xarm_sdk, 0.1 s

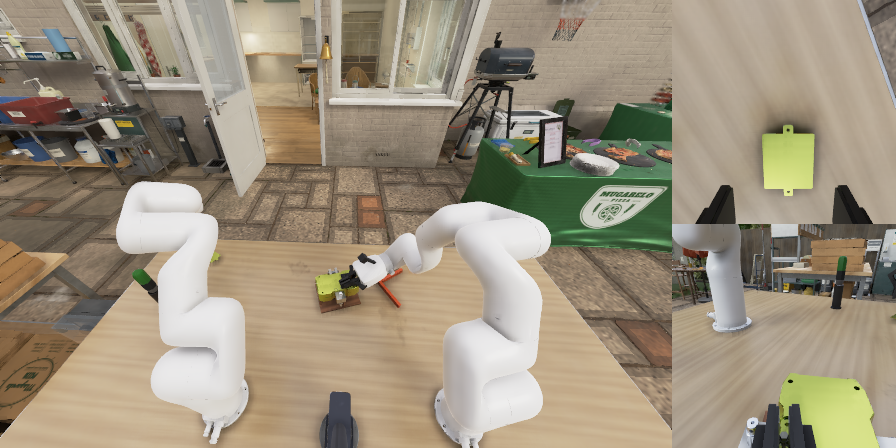R 406 -10 109, -41 89 -22, 91 42 0, 6. L 580 623 92, -1 0 -100, 89 -45 -1, 66. Camera -76 4 816, 75 4 -66, 5 -100 0
right.set_servo_cartesian([406.2, -10.4, 109.1, -179.7, -77.5, 114.4])
right.set_gripper_position(58)
left.set_servo_cartesian([580.5, 623.4, 91.7, -179.5, 0.1, 63.0])
left.set_gripper_position(628)

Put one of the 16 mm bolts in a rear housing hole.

right.set_servo_cartesian([406.1, -10.4, 104.1, -179.7, -77.5, 114.4])
right.set_gripper_position(0)
left.set_servo_cartesian([580.5, 623.3, 91.7, -179.5, 0.1, 63.0])
